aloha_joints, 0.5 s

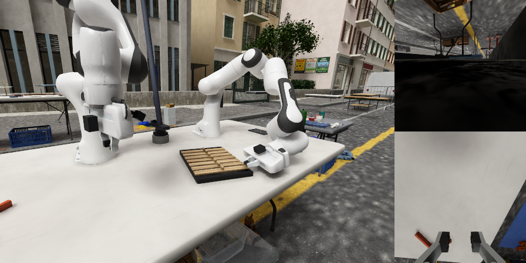R joints -37 -9 32 151 7 36 69, 482 -402 191, 0 0 -100, 99 17 0, 30. L joints -19 56 32 104 49 63 36, 573 95 37, -35 -89 -29, 93 -36 0, 6. Camera 1008 -523 355, -76 61 -25, 62 78 2
[-0.335, 0.982, 0.557, 1.824, 0.848, 1.096, 0.625, 0.08, -0.638, -0.151, 0.556, 2.636, 0.129, 0.635, 1.211, 0.37]

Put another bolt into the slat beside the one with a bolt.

[-0.340, 0.962, 0.563, 1.836, 0.852, 1.099, 0.630, 0.26, -0.638, -0.151, 0.556, 2.636, 0.129, 0.635, 1.211, 0.37]
